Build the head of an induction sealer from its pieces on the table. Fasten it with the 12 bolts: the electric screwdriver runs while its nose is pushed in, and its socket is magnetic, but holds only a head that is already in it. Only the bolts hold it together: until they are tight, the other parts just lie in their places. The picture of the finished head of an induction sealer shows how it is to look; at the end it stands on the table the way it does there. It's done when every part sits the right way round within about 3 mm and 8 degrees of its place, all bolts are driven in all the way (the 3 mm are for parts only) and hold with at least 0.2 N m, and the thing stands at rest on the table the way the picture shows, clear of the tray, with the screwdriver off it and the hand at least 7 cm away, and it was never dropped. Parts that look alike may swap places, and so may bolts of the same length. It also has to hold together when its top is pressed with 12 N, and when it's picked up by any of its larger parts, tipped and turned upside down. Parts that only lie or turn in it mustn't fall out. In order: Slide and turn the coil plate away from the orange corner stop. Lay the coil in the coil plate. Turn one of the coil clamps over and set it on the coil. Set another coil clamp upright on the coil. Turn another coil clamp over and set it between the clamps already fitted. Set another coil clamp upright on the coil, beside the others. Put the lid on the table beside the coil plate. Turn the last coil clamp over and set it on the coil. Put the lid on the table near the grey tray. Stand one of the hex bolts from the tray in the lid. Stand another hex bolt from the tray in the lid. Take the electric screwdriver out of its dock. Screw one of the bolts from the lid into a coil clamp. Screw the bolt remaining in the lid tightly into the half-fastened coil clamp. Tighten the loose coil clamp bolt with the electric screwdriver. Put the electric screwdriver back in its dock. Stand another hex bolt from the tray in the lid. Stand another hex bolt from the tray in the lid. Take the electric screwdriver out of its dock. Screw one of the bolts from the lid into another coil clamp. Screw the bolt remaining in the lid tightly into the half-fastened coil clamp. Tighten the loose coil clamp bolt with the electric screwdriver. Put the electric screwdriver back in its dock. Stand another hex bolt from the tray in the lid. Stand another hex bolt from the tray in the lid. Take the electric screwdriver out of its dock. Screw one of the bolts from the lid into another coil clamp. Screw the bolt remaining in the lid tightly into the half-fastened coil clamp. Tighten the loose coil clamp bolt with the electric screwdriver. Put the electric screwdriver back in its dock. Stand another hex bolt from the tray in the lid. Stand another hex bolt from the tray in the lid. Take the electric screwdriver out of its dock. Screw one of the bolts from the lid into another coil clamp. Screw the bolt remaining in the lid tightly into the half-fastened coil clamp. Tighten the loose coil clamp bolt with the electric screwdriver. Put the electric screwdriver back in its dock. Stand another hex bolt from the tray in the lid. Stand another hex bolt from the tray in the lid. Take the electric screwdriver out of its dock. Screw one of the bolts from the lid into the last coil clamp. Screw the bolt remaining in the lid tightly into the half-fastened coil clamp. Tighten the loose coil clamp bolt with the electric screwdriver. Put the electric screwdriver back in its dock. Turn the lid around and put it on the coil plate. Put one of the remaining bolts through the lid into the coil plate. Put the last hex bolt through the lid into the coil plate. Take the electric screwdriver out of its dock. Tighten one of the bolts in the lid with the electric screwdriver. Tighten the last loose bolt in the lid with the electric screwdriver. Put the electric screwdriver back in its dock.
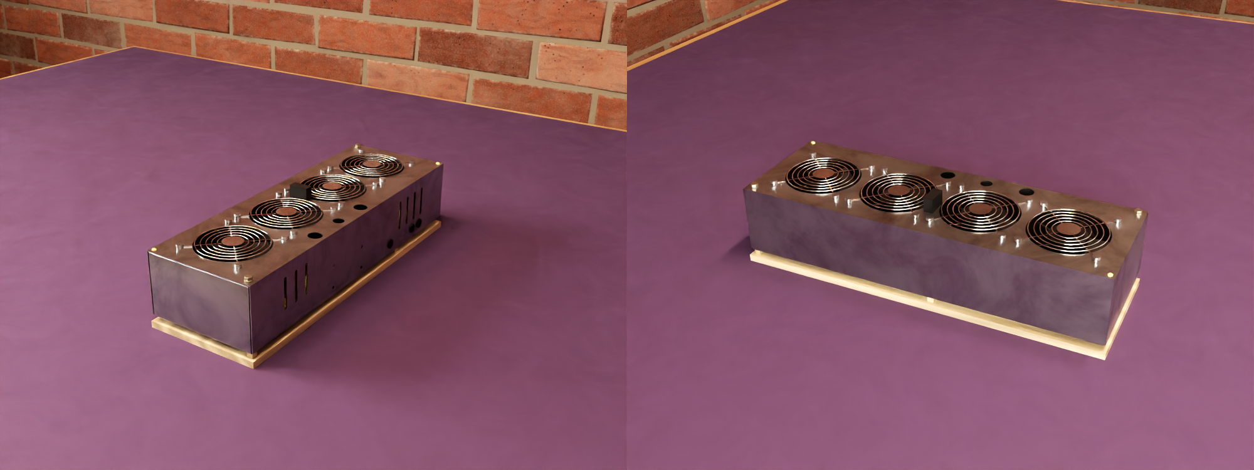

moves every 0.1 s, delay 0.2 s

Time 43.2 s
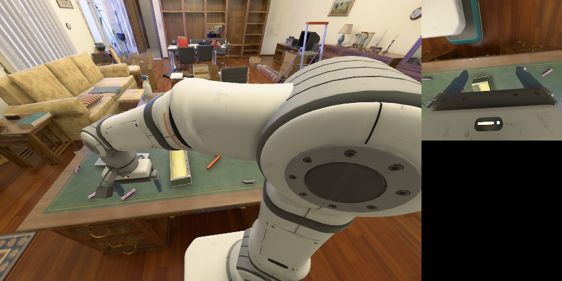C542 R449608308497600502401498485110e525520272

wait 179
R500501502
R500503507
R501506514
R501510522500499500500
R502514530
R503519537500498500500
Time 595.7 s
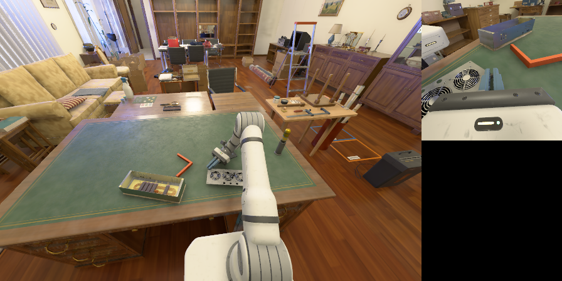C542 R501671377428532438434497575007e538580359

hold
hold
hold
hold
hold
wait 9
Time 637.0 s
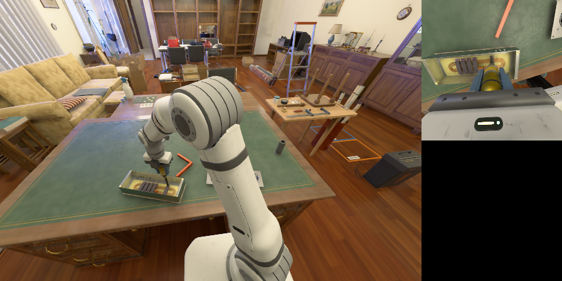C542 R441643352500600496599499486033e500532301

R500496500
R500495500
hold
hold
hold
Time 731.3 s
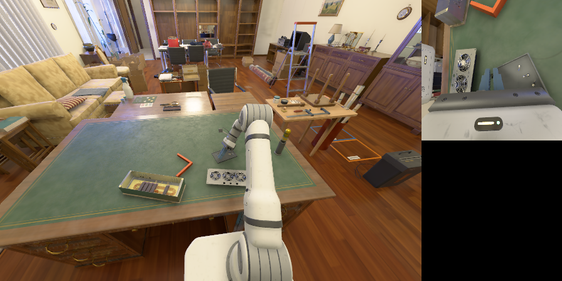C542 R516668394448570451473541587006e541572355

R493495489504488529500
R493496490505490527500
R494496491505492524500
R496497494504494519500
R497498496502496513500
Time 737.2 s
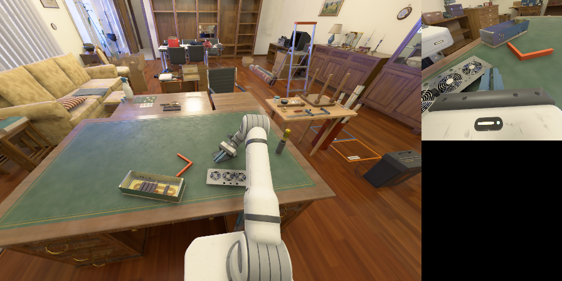C542 R511667386428532439435497576006e544583360

R483502482
R485502485
R489503489
R493503494
R496502497
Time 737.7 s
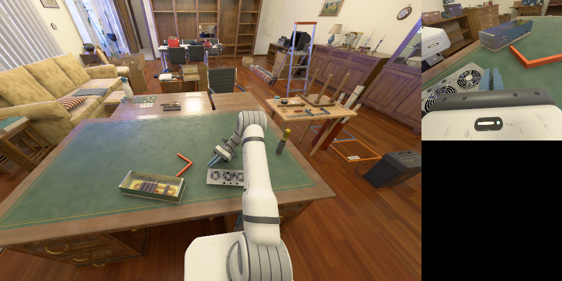C542 R502668378428533439435497576006e539578359

hold
hold
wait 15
R499500500
hold
R500501500
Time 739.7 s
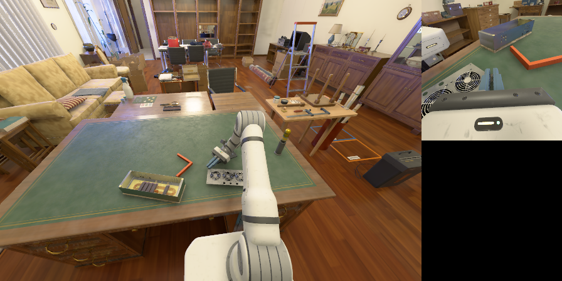C542 R501669377428533439435497576006e538578359

hold
R500502500
hold
R500502500
hold
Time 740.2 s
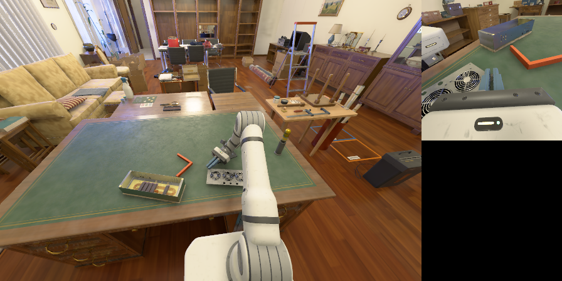C542 R501670377428533439435497576006e538578359

R500501500
R500501500
R500502500
R500502499
hold
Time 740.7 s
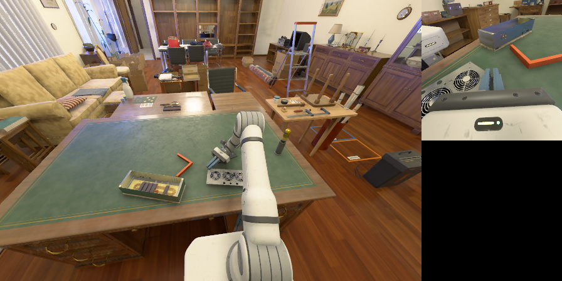C542 R501671377428533439435497576006e538579359

hold
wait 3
R500500500500500500507
hold
hold
hold
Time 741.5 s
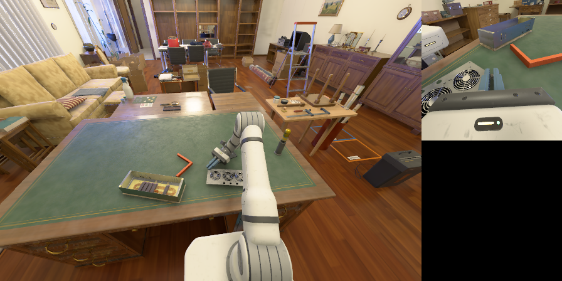C542 R501671377428533439435497576013e538579359

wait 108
R500499500
R502497501
R504494503
R509488505502500500500
R515482507505500500500
R522477510508500499500
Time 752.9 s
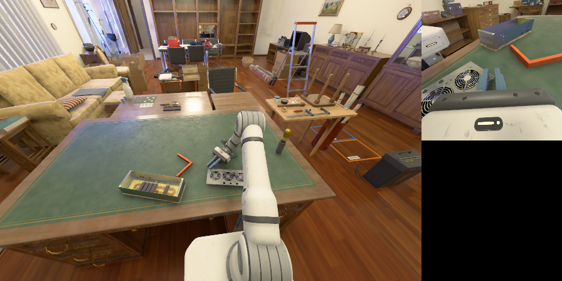C542 R502669378428533439435497576013e538579359

R528473512510500497540
R532471512512500496540
R534470510514500496540
R536472510515499495540
R539475511515499494538
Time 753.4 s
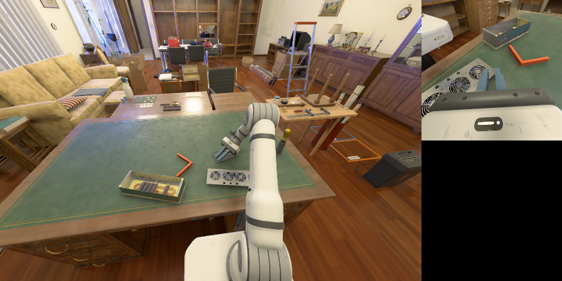C542 R516656384429546446435486574018e545567352

R542477513515498493500
R544479513515498493500
R544480513514498492500
R545480513514498492500
R545481514514497491500
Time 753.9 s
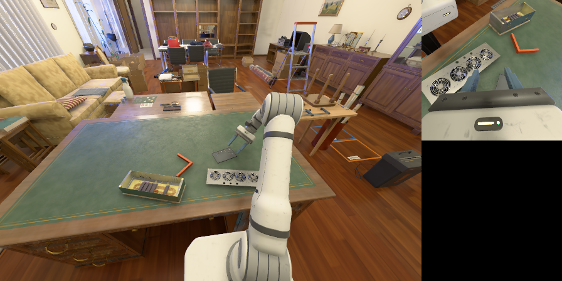C542 R541642391438569463430473566060e554552340

R545483515513497490500
R545485516513497490500
R546486515513497489500
R547485515512496489500
R548485516511496489500
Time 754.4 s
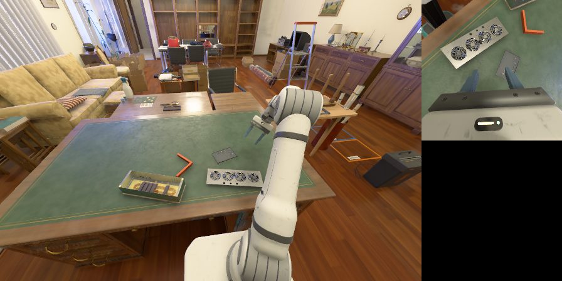C542 R563633398452585478422471556060e558548334

R549486517510496488500
R549487516510496488500
R550489514509496488500
R551493514508495487500
R550496515507495487500
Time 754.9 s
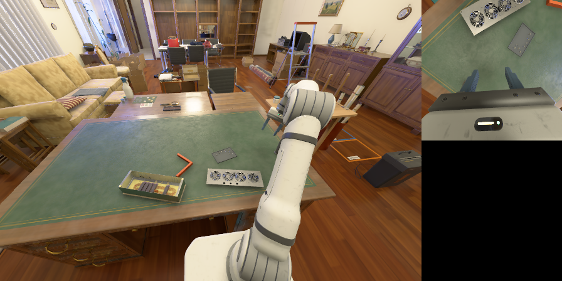C542 R589625407472596494413478545060e564548332

R548499516505495488500
R544501514504496489500
R536503511503496491500
R525503506502497493500
R517503504501499496500
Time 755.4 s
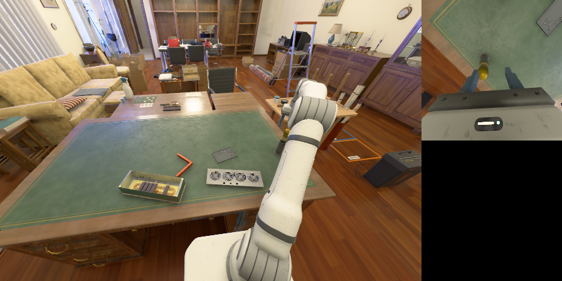C542 R614623415494600502407493535060e571554335

R508502502501500498500
hold
hold
hold
R500500500
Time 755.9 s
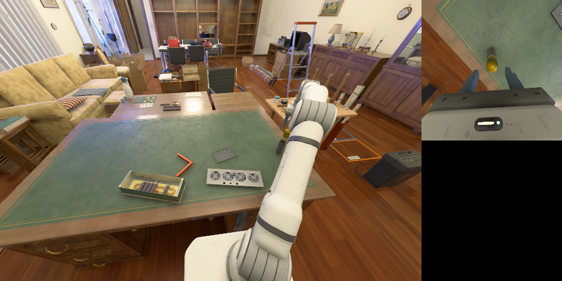C542 R621624416499600504406498533060e574557336

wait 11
R500500500500500500492
R500503500
R500508499
R500517499
R501526499
R501532500
